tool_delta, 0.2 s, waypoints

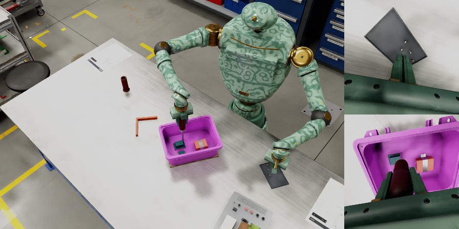R -23 1325 1059, 0 100 1, 95 0 30, 35. L 441 1454 844, 5 99 10, -80 -2 59, 2. Base. Camera 1521, -4 76 64, 100 6 0

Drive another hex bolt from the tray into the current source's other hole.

R501500502500500500488 L502517499493500462499 B500501500
